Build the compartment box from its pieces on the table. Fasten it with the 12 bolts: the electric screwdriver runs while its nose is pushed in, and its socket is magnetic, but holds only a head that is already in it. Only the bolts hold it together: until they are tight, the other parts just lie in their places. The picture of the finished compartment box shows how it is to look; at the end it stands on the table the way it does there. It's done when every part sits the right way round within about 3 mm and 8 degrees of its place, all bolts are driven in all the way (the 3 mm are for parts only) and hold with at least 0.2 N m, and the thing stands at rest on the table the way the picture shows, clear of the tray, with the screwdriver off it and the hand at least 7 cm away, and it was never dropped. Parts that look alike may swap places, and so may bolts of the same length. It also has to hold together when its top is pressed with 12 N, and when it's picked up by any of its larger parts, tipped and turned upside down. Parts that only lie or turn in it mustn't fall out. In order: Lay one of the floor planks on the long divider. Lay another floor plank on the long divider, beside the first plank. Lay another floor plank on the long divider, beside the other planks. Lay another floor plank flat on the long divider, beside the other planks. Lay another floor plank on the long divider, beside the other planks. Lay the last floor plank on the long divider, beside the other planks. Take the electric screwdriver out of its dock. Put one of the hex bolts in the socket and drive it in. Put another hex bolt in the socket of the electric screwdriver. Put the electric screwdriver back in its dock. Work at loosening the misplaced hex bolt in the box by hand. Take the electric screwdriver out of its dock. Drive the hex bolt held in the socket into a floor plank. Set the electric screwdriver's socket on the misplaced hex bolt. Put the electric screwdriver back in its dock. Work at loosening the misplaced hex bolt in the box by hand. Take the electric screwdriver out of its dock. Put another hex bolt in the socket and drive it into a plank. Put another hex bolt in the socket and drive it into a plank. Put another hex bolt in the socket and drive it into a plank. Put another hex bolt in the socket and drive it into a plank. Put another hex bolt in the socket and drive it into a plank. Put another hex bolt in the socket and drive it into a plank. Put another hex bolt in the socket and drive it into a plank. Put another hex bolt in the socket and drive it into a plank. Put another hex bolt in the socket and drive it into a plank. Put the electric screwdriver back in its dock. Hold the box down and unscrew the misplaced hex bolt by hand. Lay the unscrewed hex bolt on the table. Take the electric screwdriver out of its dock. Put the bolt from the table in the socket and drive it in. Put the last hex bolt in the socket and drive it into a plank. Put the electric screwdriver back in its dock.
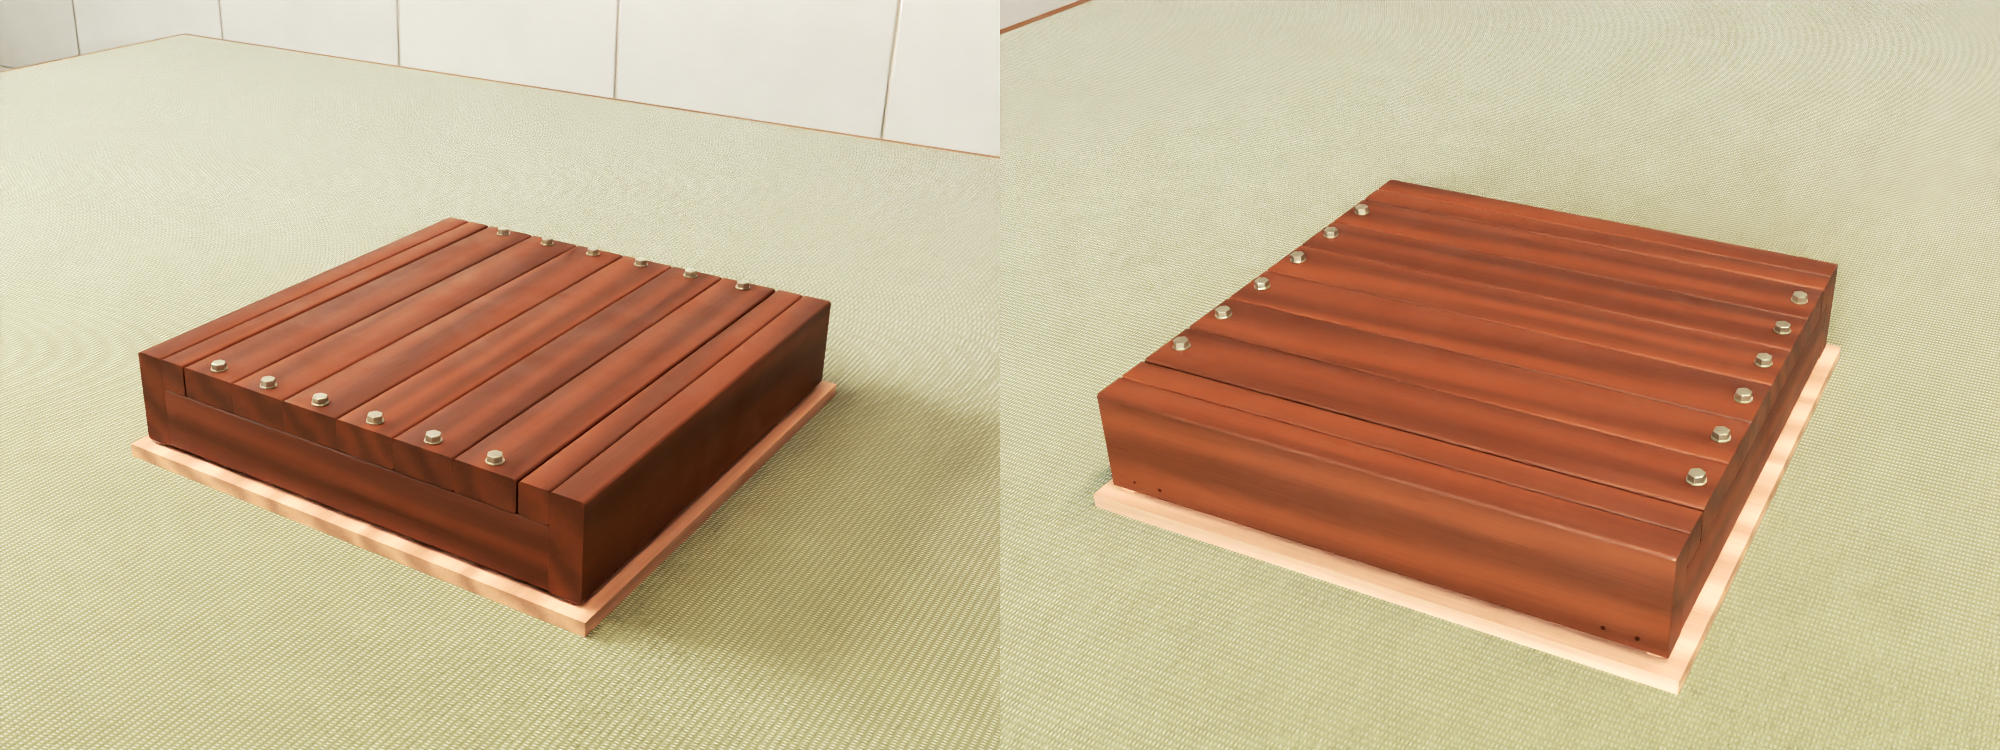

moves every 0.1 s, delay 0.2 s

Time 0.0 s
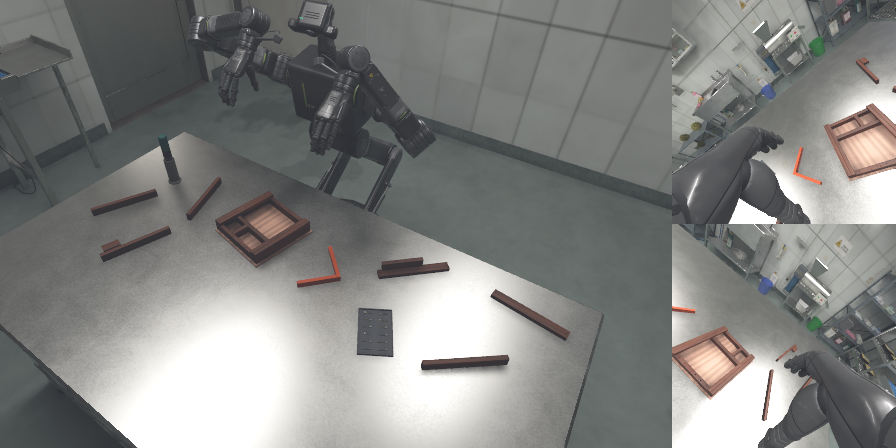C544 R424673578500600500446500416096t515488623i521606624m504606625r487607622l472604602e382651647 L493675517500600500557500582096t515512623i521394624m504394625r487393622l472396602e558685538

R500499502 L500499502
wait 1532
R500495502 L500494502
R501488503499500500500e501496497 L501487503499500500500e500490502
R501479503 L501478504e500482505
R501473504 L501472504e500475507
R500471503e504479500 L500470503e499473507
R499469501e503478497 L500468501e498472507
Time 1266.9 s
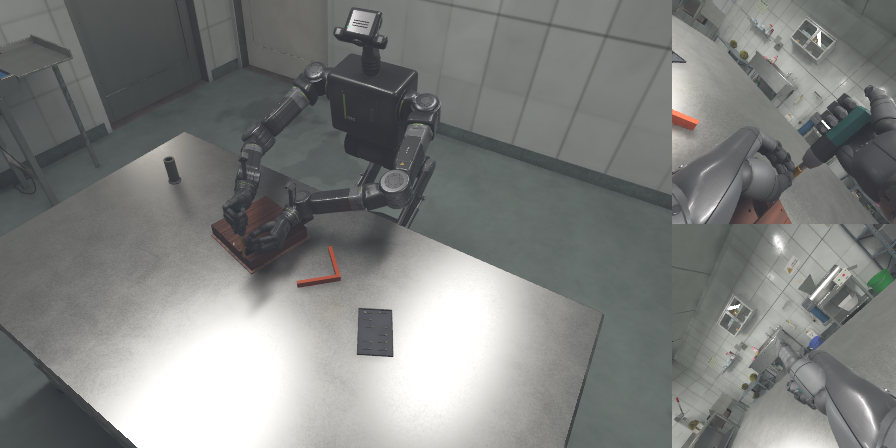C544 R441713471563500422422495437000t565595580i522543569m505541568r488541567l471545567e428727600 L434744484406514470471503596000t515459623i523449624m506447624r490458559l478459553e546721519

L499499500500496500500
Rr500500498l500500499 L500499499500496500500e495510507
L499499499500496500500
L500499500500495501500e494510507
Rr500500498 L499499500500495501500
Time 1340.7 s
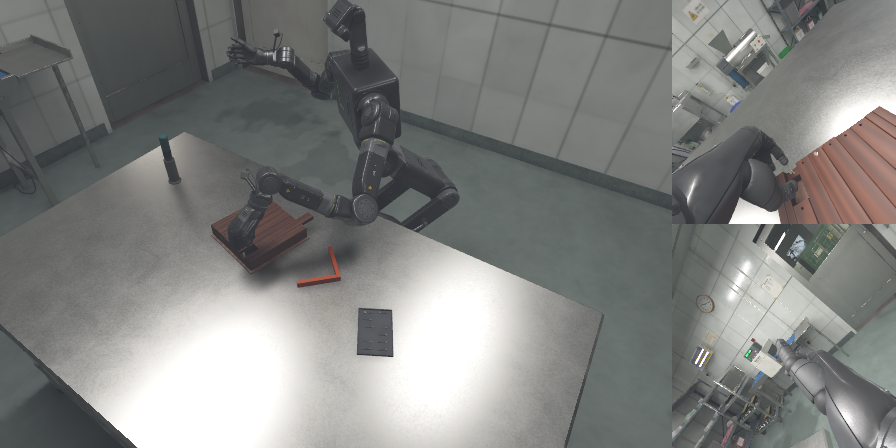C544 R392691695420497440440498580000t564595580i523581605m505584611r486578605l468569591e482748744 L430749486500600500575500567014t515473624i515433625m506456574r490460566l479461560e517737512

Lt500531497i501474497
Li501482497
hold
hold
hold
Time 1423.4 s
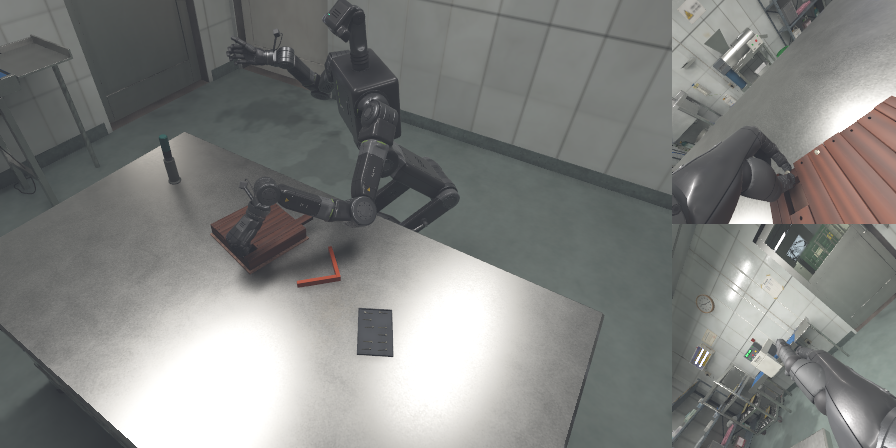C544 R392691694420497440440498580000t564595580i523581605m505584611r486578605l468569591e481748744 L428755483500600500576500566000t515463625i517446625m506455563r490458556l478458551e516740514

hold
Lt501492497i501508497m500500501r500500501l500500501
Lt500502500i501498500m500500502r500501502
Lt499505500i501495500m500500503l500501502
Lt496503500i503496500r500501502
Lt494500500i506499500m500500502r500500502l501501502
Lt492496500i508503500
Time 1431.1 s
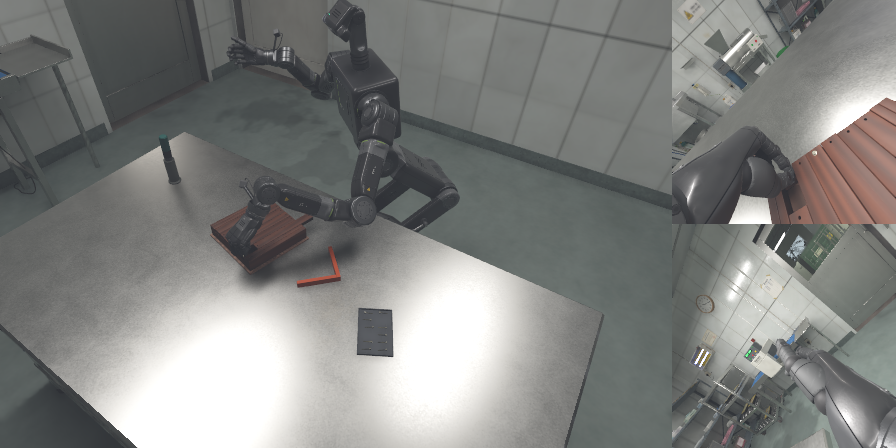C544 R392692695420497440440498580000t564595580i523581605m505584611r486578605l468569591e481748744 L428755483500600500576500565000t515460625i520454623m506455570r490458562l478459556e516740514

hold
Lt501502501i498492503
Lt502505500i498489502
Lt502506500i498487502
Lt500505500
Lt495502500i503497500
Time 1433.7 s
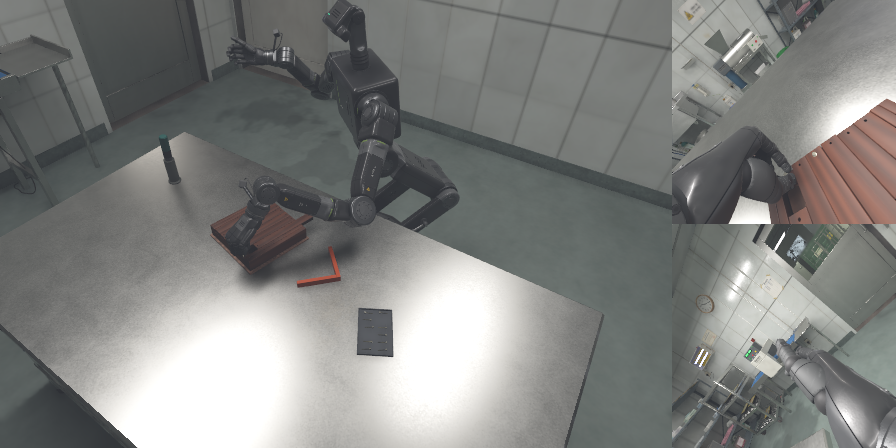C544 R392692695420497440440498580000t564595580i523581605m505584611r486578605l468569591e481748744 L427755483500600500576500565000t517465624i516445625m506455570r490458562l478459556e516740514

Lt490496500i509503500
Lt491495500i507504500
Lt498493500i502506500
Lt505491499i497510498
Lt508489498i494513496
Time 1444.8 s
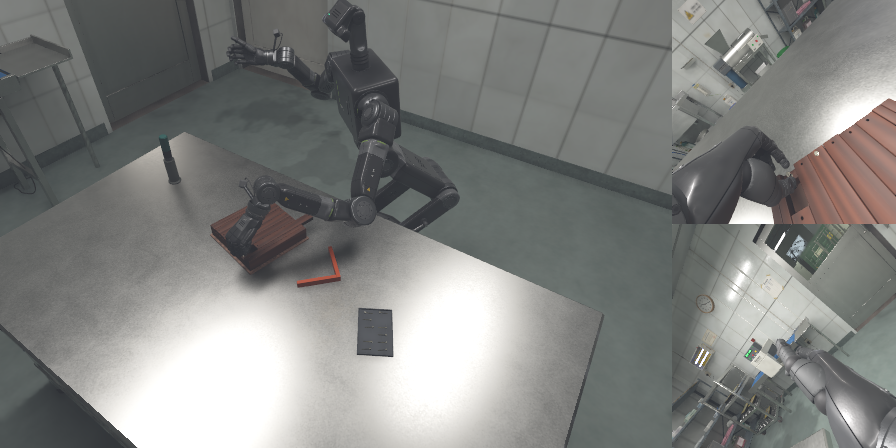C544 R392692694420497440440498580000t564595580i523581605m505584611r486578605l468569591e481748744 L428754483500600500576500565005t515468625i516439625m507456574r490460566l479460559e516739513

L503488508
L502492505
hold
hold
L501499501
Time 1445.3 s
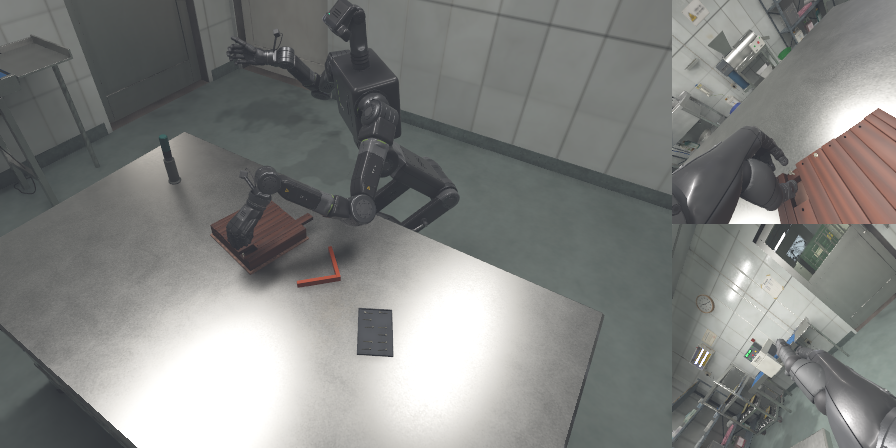C544 R392692695420497440440498580000t564595580i523581605m505584611r486578605l468569591e482748744 L429748486500600500575500566012t515472624i515434625m507456574r490460566l479460559e515737512

hold
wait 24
Ri500498499m500498499r500498500l500498500
Ri500487493m500486492r501486492l501489494
Rm500486492l501489493
Ri500488492m500487491r501488491l501491492
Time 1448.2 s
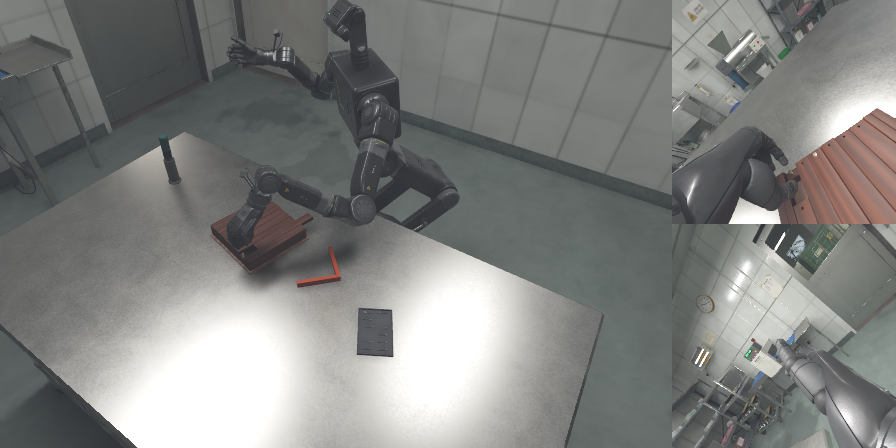C544 R392691695420497440440498580000t564595580i523579604m505582610r486577605l469567591e482748744 L429748486500600500575500566013t515472624i515434625m507456574r490460566l479460559e515737512

Ri500490491m500489490r501490490l501493492
Ri500491490m500490490r500491490l501493491
Ri499493490m500491489r500492489l501494491
Ri500494490m500493489r500494489l501496491
Ri500494490m500493488r500494489l500496491
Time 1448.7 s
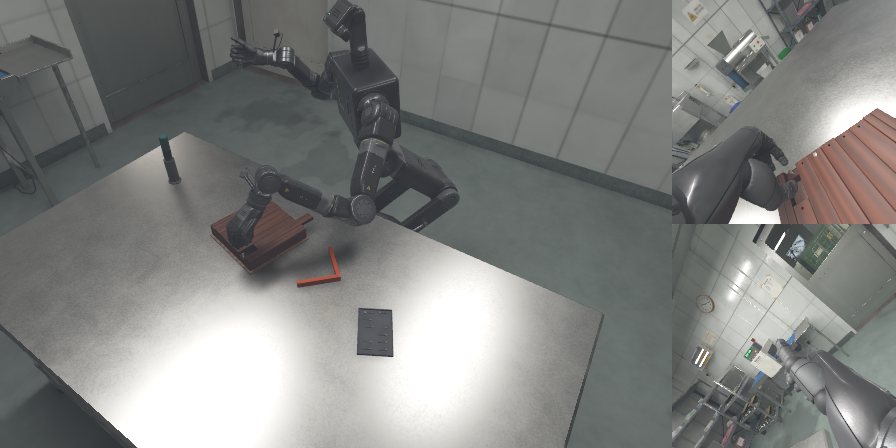C544 R392692695420497440440498580000t564595580i523559589m505560593r488556588l470551576e482748744 L429748486500600500575500566013t515472624i515434625m507456574r490460566l479460559e515737512

Ri500494489m500494488r500494488l500496491
Ri500494489m500494487r500494488l500496491
Ri500499497m500498497r500499498l500499498
Rt500501500m500500501r500500501
Rt498501500i500501500m500501500r500501500l500500501
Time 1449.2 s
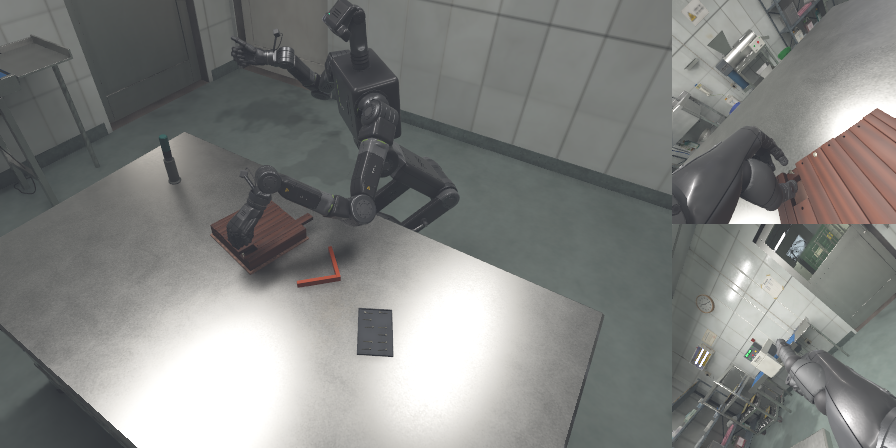C544 R392692695420497440440498580000t564595580i522550573m505551575r488547570l471545562e482748744 L429748486500600500575500566013t515472624i515434625m507456574r490460566l479460559e515737512

Rt496502499i500500499m500500499r500500499
Rm500500499
Rt495502499i500500499m500500498r500500499
Rt495502499
Ri500500498m500500497r500500498l500500499
Rt497501499i500500498r500500498
Ri500500498m500500498r500500498
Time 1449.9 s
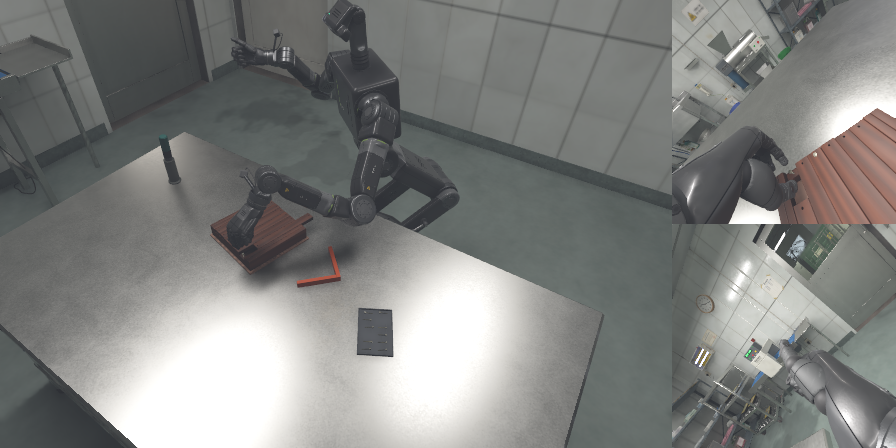C544 R392691695420497440440498580000t558598578i523551571m505550573r488547569l471545562e482748744 L429748486500600500575500566013t515472624i515434625m507456574r490460566l479460559e515737512

Ri500500498m500500498r500500498l500500499
Rt499501500i500500498m500500498r500500498
Ri500500498m500500498r500500498l500500499
Ri500500498m500500498r500500498l500500499
Ri500500498m500500498r500500498
Ri500500498m500500498r500500498l500500499
Ri500500498m500500498r500500498
Ri500500498m500500498r500500498l500500499
Ri500500498m500500498r500500498
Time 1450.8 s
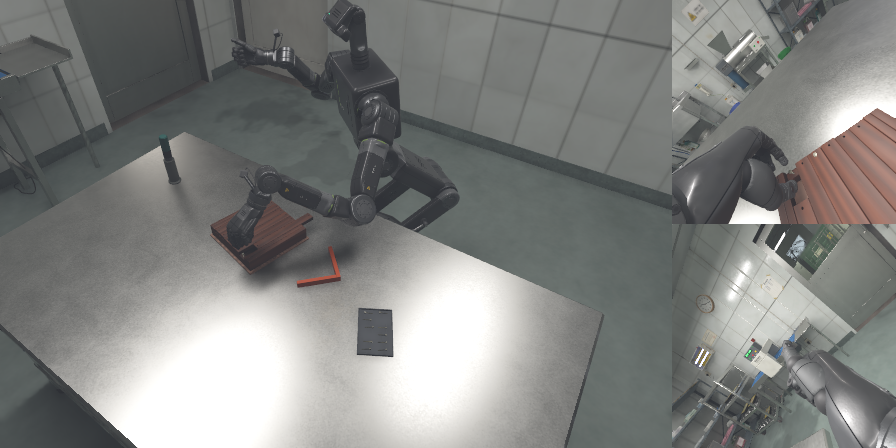C544 R392692695420497440440498580000t554600578i523551565m505551566r488547563l471545560e482748744 L429748486500600500575500566013t515472624i515434625m507456574r490460566l479460559e515737512

Rm500500498l500500499
Ri500500498m500500498r500500498
Rm500500498l500500499
Ri500500498m500500498r500500498
Rm500500498l500500499
Ri501500498m500500498r500500498
Rm500500498l500500499
Ri500500498m500500498
Rm500500498r500500498l500500499
Ri500500498m500501498
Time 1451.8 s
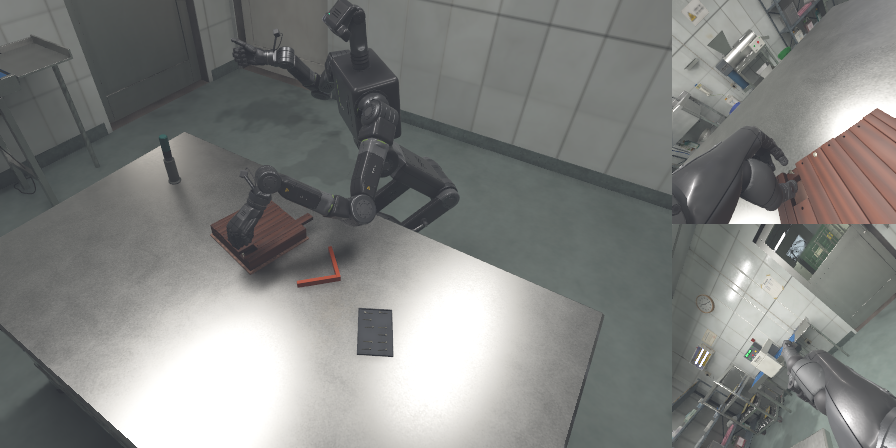C544 R392691695420497440440498580000t554600578i523549561m505548562r488546559l471545557e482748744 L429748486500600500575500566013t515472624i515434625m507456574r490460566l479460559e515737512

Rm500501498l500500499
Ri500500498m500501498r500500498
Rm500501498l500500499
Ri500501498m500501498
Ri500501498m500501498r500501498l500500499
Rm500501498
Ri500501498m500501498
Ri500501498m500501498r500501498l500500499
Rm500501498
Ri500501498m500501498
Rm500501498r499501498l500500499
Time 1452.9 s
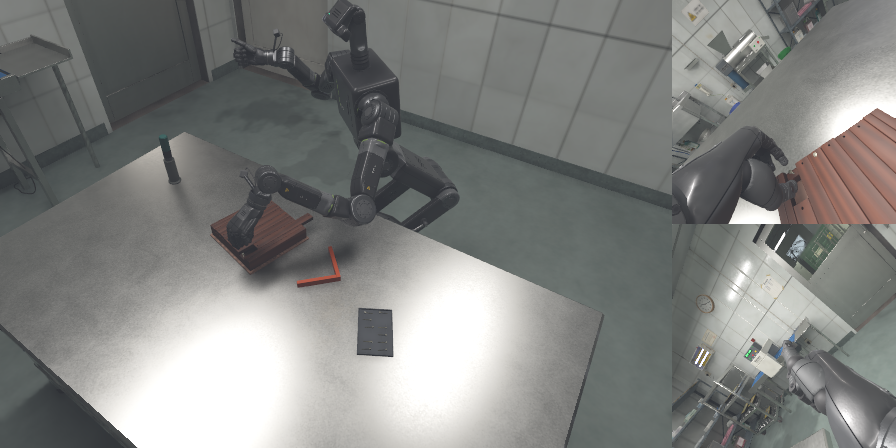C544 R392691695420497440440498580000t554600578i523547558m505547559r488545555l471545554e482748744 L429748486500600500575500566013t515472624i515434625m507456574r490460566l479460559e515737512

Ri501501498m500501498
Rm500501498r500501498
Rm500501498r500501498l500500499
Ri500501499m500501498
Rm500501498r500501498
Rm500501498l500500499
Rm500501498r500501498
Rm500501498
Rm500501498r500501498
Rm500501498l500500499
Rm500501498r500501498
Rm500501498
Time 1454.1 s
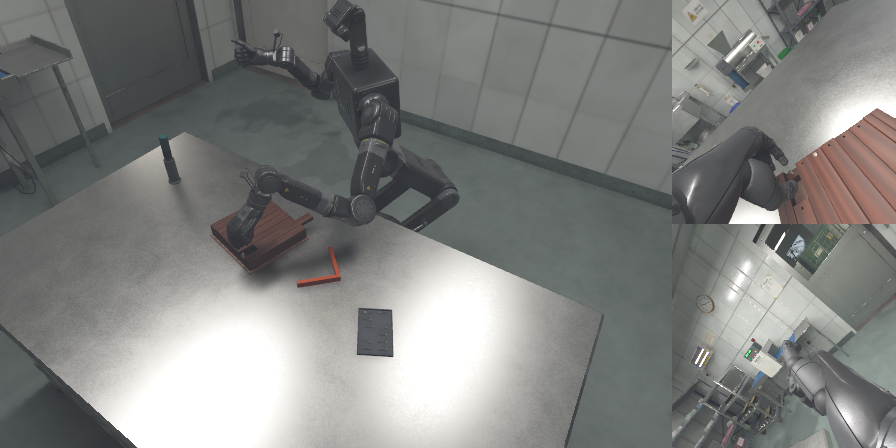C544 R392691695420497440440498580000t554600578i523546556m505545555r488543551l471545551e482748744 L429748486500600500575500566013t515472624i515434625m507456574r490460566l479460559e515737512

Rm500501498
Rr500501498l500500499
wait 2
Rr499501498
Rl500500499
Lt500498500i500501500
Rr500501498 L500501497t500495500i500505500
L499506493
Rl500500499 L499510490t500495499i500504499
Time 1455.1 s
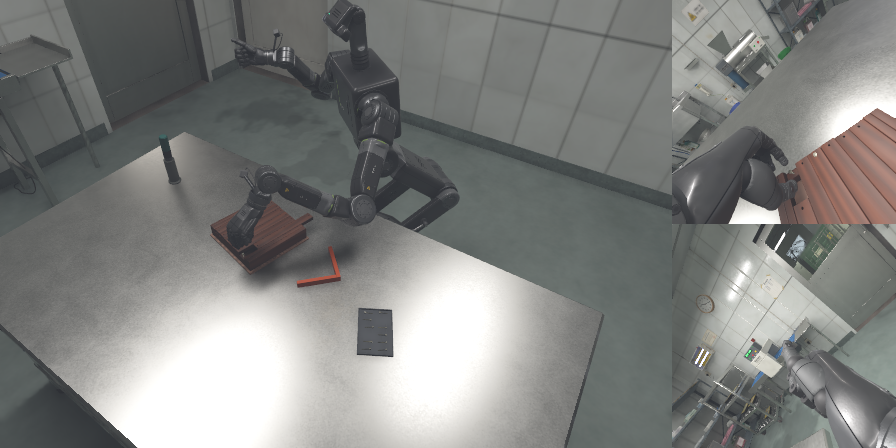C544 R392691695420497440440498580000t554600578i523546556m505544553r487542548l471544550e482748744 L429748486500600500575500566012t515472624i515434625m507456574r490460566l479460559e515737512

Rr500501498 L499511491t500491498i501508498m500500497r500500498l500500498
L499509494t501491497i502508497r500500497
Rr500501499 L500506497t501493498i501507498m500500497r500500497l500500497
L500503500t500506502i499495502m500500502r500500502l500500502
Rl500500499 Lr500500502l500500502
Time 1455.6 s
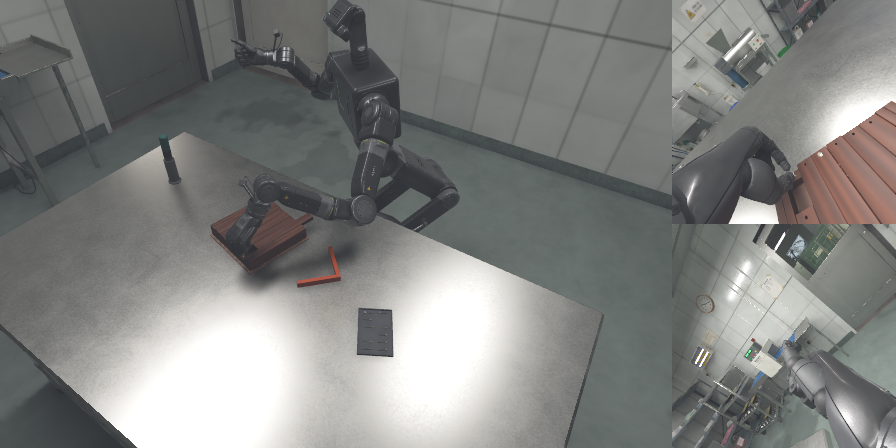C544 R392691694420497440440498580000t554600578i523546556m505544553r487542546l471543549e482748744 L428753482500600500575500566000t516460622i517445623m507456571r490460564l479460557e516738513

Lt499508502
L501499500r500500501l500500501
Lt500501500
hold
hold
hold
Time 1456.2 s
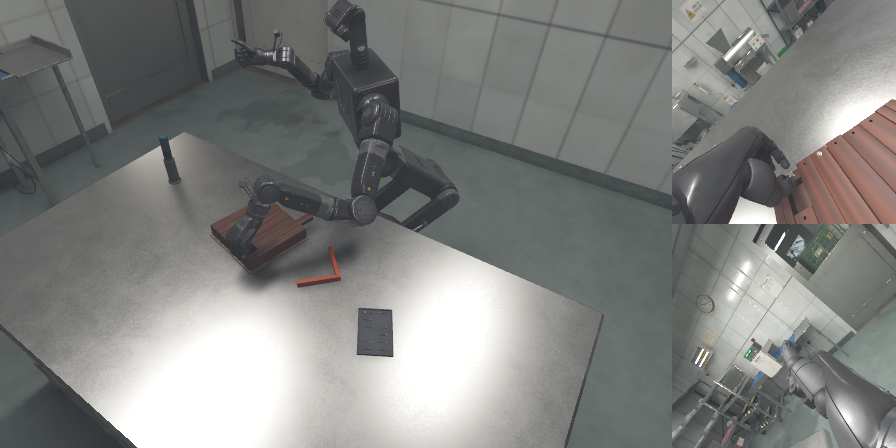C544 R392691695420497440440498580000t554600578i523546556m505544553r488542546l471543548e482748744 L428753482500600500575500566005t515468624i516439625m507456574r490460566l479461559e516739513

Rl500500499
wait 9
L501501500
L501502500
L501503500
hold
L500500501
hold
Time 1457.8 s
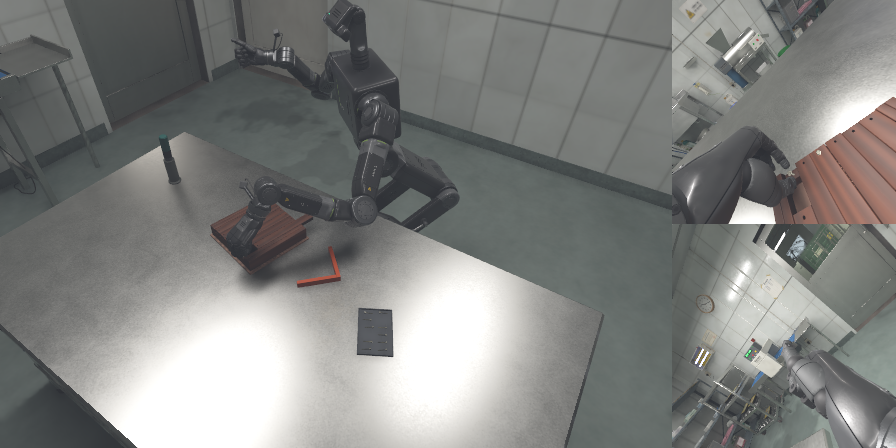C544 R392691695420497440440498580000t554600578i523546556m505544553r488542546l471543547e482748744 L428755482500600500575500566005t515468624i516439625m507456574r490460566l479461559e517739513

hold
L501499500
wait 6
L500499500
hold
L500499501
L500499501
hold
hold
hold
hold
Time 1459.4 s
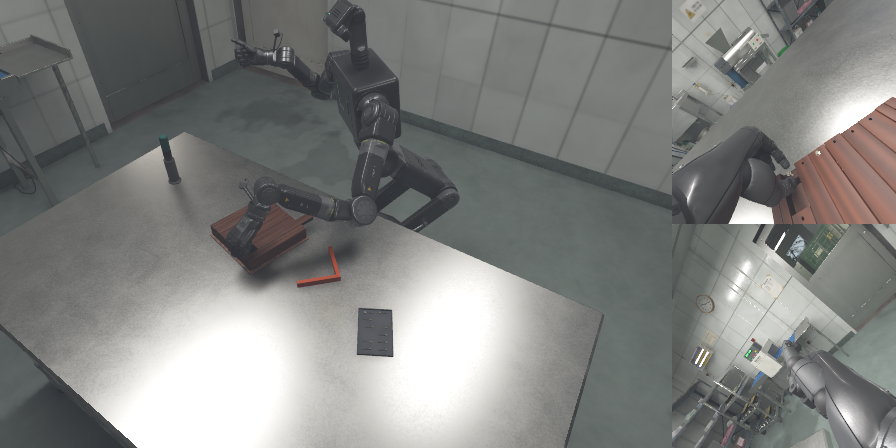C544 R392691695420497440440498580000t554600578i523546556m505544553r488542546l471543547e482748744 L428755482500600500575500566005t515468624i516439625m507456574r490460566l479461559e516739513

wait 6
Lt500499500i500501500
Lt500495500i501505500
Lt500495500
Lt500495500i501505500
Lt500500499i500505500
Li500505500
Lt500494498i500504498r500499499
Lt501489497i502508496m500500497r500500497l500500498
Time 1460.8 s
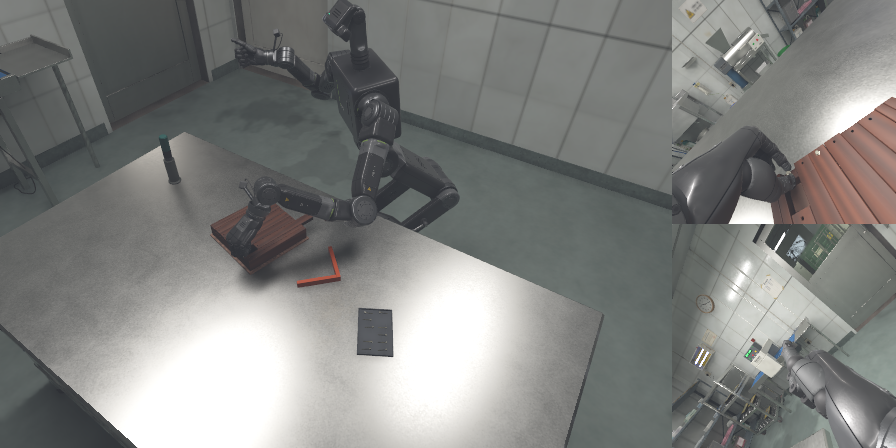C544 R392691695420497440440498580000t554600578i523546556m505544553r488542546l471543547e482748744 L428755482500600500575500566000t515465625i516445626m507456574r490460566l479461559e516739513

Lt501487497i502508496
Lt501487497i502510496m500500497r500500497l501500497
Lm500500497r500500497
Lm500500497r500500497l501500498
Lm500500497r500500497l500500498
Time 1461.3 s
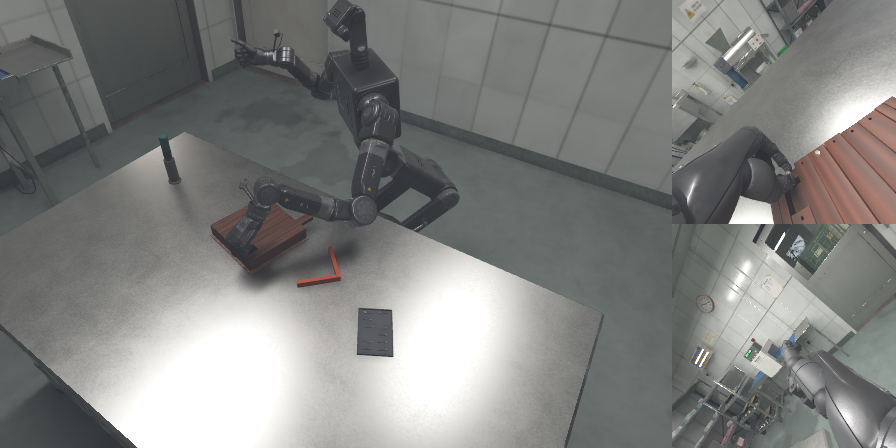C544 R392692695420497440440498580000t554600578i523546556m505544553r488542546l471543547e482748744 L428755482500600500575500566000t515463624i517446626m507456571r490460563l479460557e516739513

Lm500500497r500500497l500500498
Lm500500497l500500498
Lm500500497r499499498l500499498
Ll500499498
Lm500499498
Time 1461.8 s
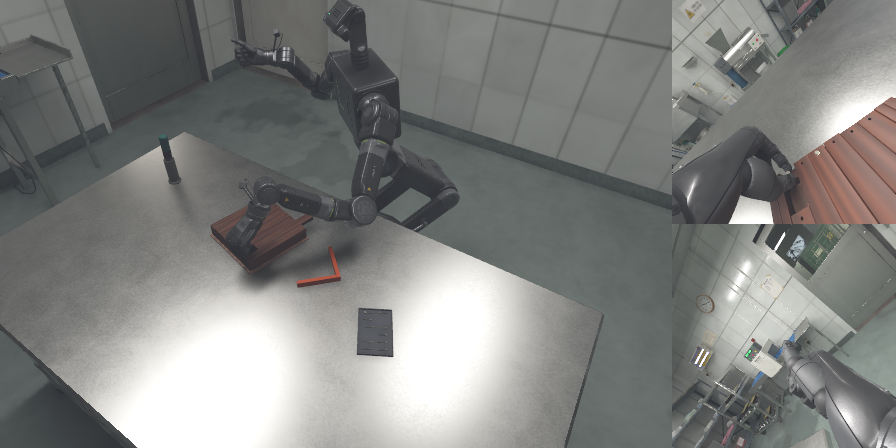C544 R392692695420497440440498580000t554600578i523546556m505544553r488542546l471543547e482748744 L428755482500600500575500566000t515463625i517446626m507456566r491460559l479460554e516739513

Lr500499499l500499499
Ll500499499
Lr500499499
Lr500499499
Lr500498499
hold
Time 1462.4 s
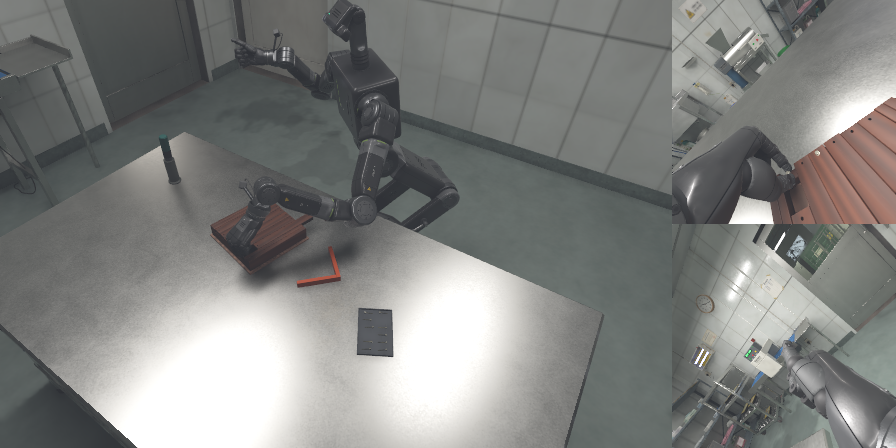C544 R392692695420497440440498580000t554600578i523546556m505544553r488542546l471543547e482748744 L428755482500600500575500566000t515463625i517446626m507455563r490459557l478458551e516739513

hold
Lt502488496
hold
Lt501494498i501506498m500500501r500500501l500500501
Lt499504500i501496500m500500502r500501502
Lt498504500m500500503r500501502l500501502
Lt495502500i503497500r500501502l501501502
Lt492499500i506501500m500500502r500500502
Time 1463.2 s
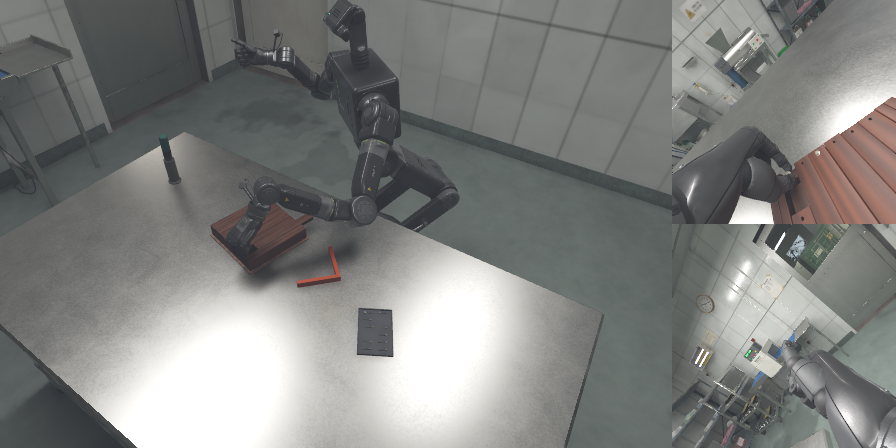C544 R392692695420497440440498580000t554600578i523546556m505544553r488542546l471543547e482748744 L428755482500600500575500566000t515465625i517446626m507455564r490457557l478458552e516739513

Lt492496500i508504500m500500502l501500502
Lt495495500i505505500r500500501
Lt500493499i500506499m500500502r500500501
Lt504490499i496509498r500500501
Lt507489498i495511497l500500501
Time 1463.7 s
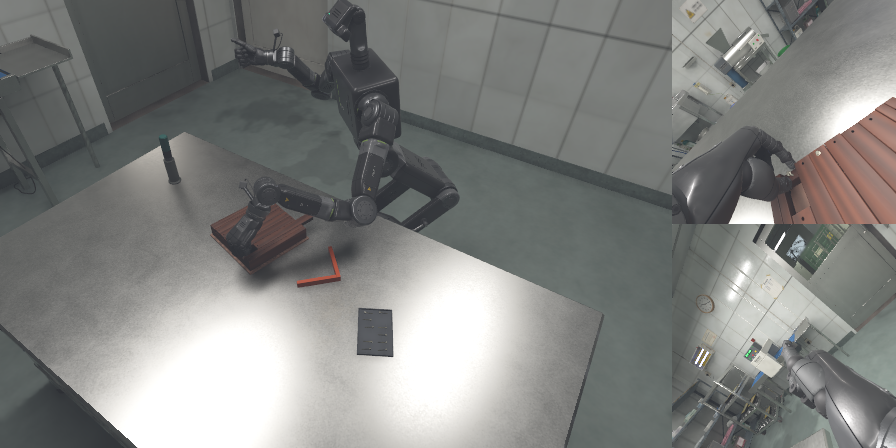C544 R392692695420497440440498580000t554600578i523546556m505544553r488542546l471543547e482748744 L428755482500600500575500566000t508465625i526446626m507455567r490458560l479459555e516739513

Lt509494499i496506498r500500501
Lt509494499
Lt509493498
Lt507491497i498507497m500500501
Lt505490496i498508497
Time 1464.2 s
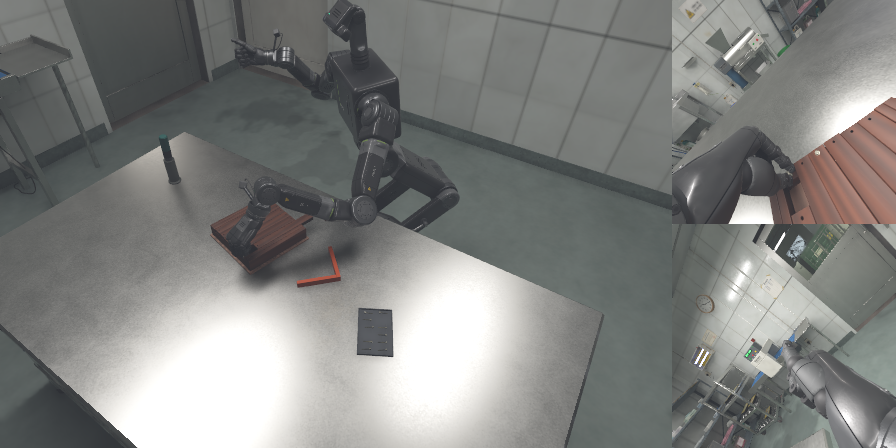C544 R392692695420497440440498580000t554600578i523546556m505544553r488542546l471543547e482748744 L428755482500600500575500566000t512463626i521449626m507455569r490458561l479459556e516739513

Lt502491496
Li498505498
Lt501491497
L502499499500499500500
Lt498505501i499494501
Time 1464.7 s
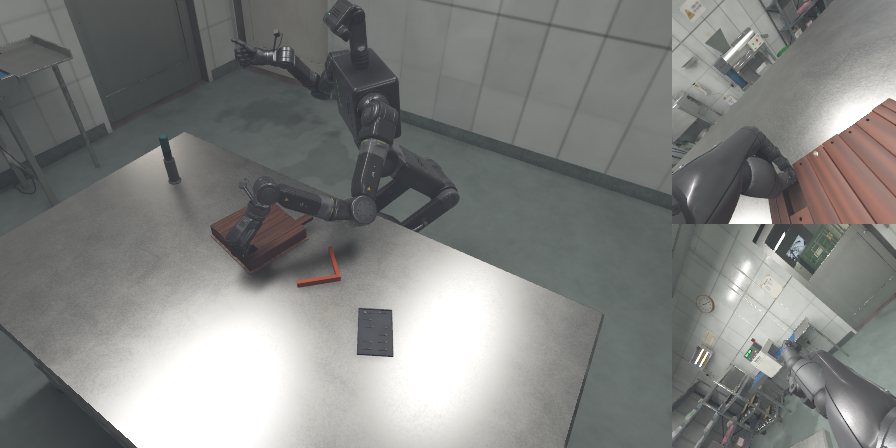C544 R392692695420497440440498580000t554600578i523546556m505544553r488542546l471543547e482748744 L428755482500600500575500566000t519460624i518452625m507455570r490458561l479459556e516739513

Lt499508501i499491501
Lt499509501i499491501
Lt496505500i501495500
Lt492501500i506499500
Lt489497500i509503500
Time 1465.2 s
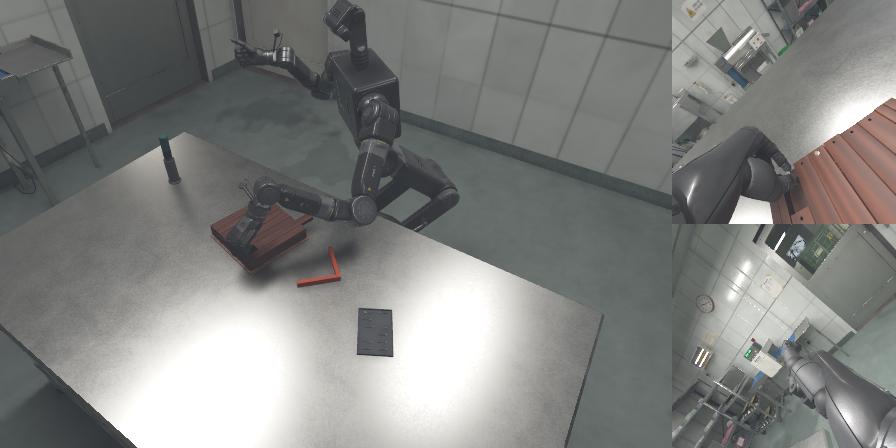C544 R392692694420497440440498580000t554600578i523546556m505544553r488542546l471543547e482748744 L428755482500600500574500567001t518466625i516444626m507455570r490458561l479459556e516739513

Lt490495500i508505500
Lt496493500i503506500
Lt504491499i498508498
L500499501t507489498i495511497
Lt509493499r500500501
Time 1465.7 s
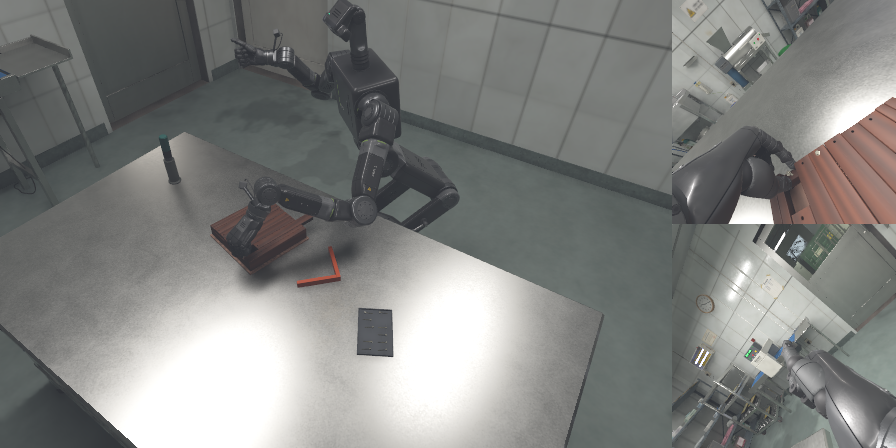C544 R392691694420497440440498580000t554600578i523546556m505544553r488542546l471543547e482748744 L428755482500600500574500567000t508464626i526446626m507455570r490458561l479459556e517739513

Lt509494499i497506498
Lt508493498
Lt506492497i498504498
Lt503492496i498503498
Lt502491496i498503498
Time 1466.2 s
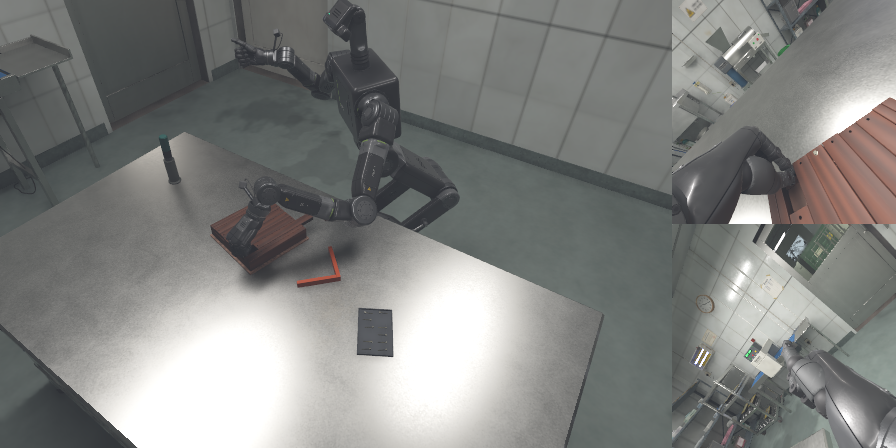C544 R392692695420497440440498580000t554600578i523546556m505544553r488542546l471543547e482748744 L428755483500600500575500567000t516461626i521454624m507455570r490458562l479459556e516739513

hold
L502498498500500500500t503489496
Lt503488496i499501499
Lt501500500i498490503
Lt501502500i498488503
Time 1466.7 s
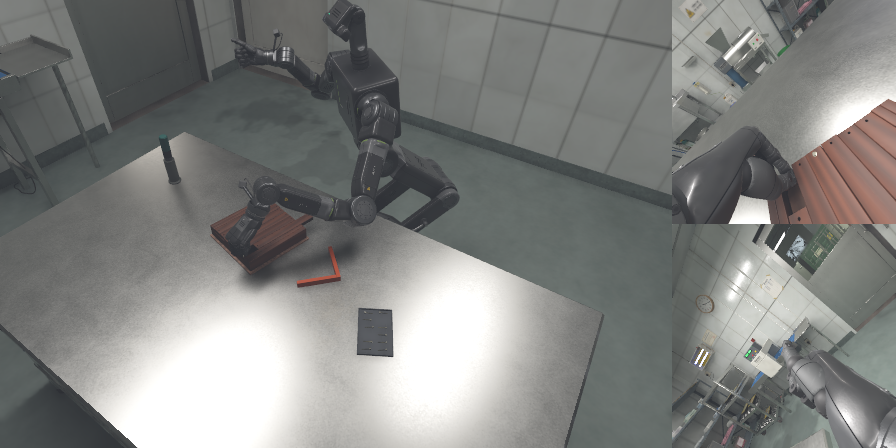C544 R392692695420497440440498580000t554600578i523546556m505544553r488542546l471543547e482748744 L428755483500600500575500566000t517463625i519457623m507455570r490458562l479459556e516739513

Lt501505500i498486503
Lt499504499i498487502
Lt495502500i502489502
Lt491498500i508497500
Lt489495500i509503500
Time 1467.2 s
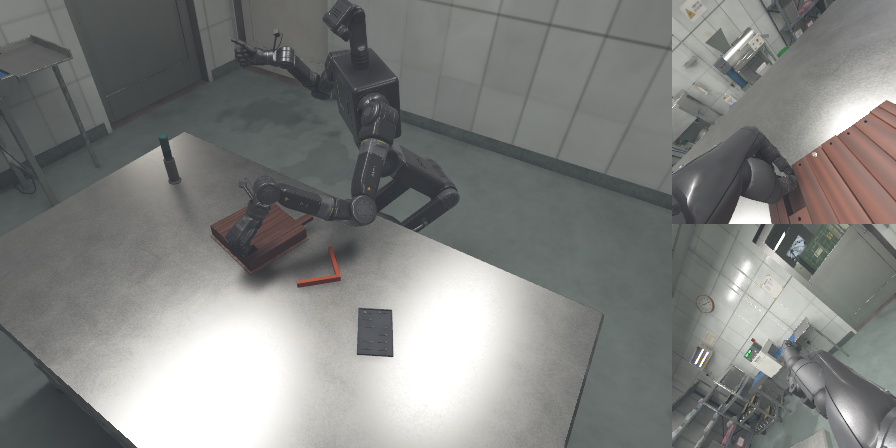C544 R392692695420497440440498580000t554600578i523546556m505544553r488542546l471543547e482748744 L428754483500600500575500566001t517467625i517447626m507455570r490458562l479459556e516739513

Lt494493500i506505500
Lt501492500i500507499
Lt506490498i496510497
Lt508490498i495511496
Lt509494499i496507498
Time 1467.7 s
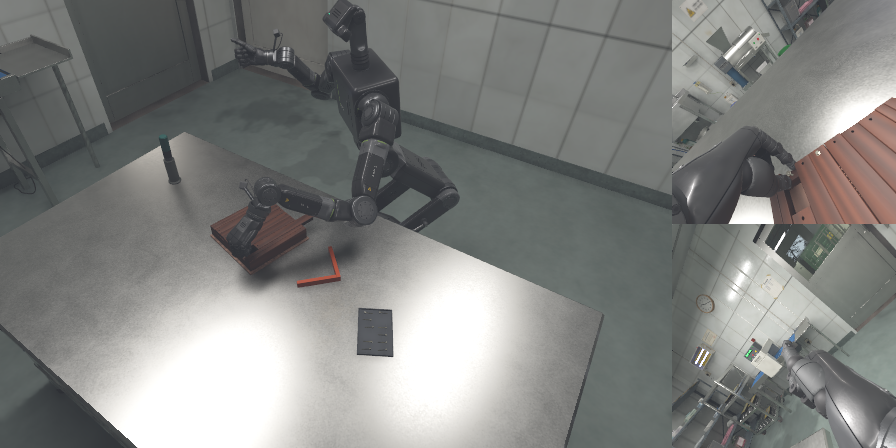C544 R392691694420497440440498580000t554600578i523546556m505544553r488542546l471543547e482748744 L428755482500600500575500567000t508462626i526448626m507455570r490458562l479459556e517739513

Li497505498
Lt508492498
Lt505491497
Lt504491496i499501499
Lt504490496i498502499
